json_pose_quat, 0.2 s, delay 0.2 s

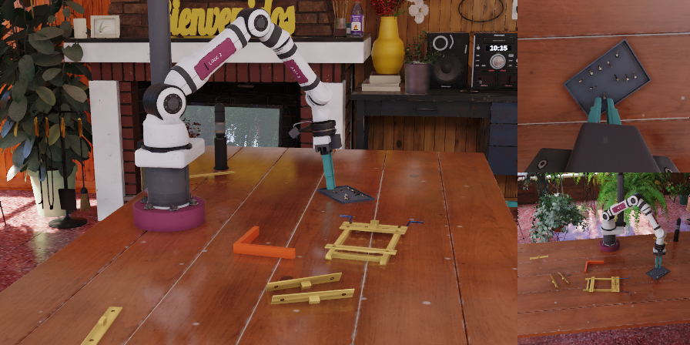R 354 313 28, 14 -1 -99, -13 -99 0, 9. Camera 556 -1611 514, -20 95 -23, 98 20 -1
{"arm": {"position": [0.354, 0.313, 0.028], "rotation": [0.002, 0.995, -0.064, 0.071], "gripper": 0.009}}

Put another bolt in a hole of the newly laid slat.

{"arm": {"position": [0.354, 0.314, 0.026], "gripper": 0.010}}
